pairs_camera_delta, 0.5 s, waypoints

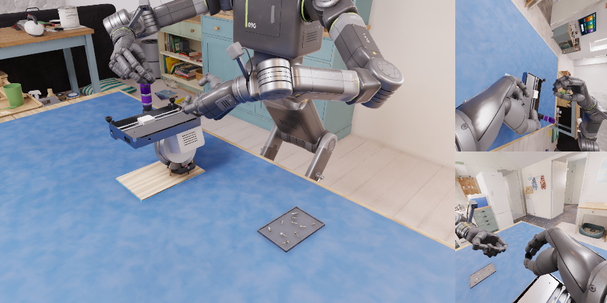R -199 -185 924, 63 77 -2, -32 23 -92, 13, tips 15 33 124, 23 62 125, 6 61 125, -10 42 57, -22 41 52. L -83 -149 893, -54 -38 75, 63 -77 7, 18, tips 17 -24 106, 17 -70 107, 6 -44 74, -10 -40 66, -21 -39 59. Base. Camera 621, 0 -87 -49

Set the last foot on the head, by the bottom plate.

R: position x=-19 y=+26 z=+9 rotation rx=+0.6 ry=-2.8 rz=+18.4 grip=-13 thumb thumb_x=+1 thumb_y=+7 thumb_z=-2 index index_x=-1 index_y=-2 index_z=-1 middle middle_x=+1 middle_y=-4 middle_z=-1 ring ring_x=+0 ring_y=+0 ring_z=+0 little little_x=+1 little_y=-1 little_z=+0 | L: position x=+65 y=+8 z=-6 rotation rx=-38.1 ry=+13.3 rz=+8.6 grip=-1 thumb thumb_x=+0 thumb_y=+0 thumb_z=+0 index index_x=+0 index_y=+0 index_z=+0 middle middle_x=+0 middle_y=+0 middle_z=+0 ring ring_x=+0 ring_y=+0 ring_z=+0 little little_x=+1 little_y=+0 little_z=-1 | base forward=+0 left=+0 turn_left=+0.0
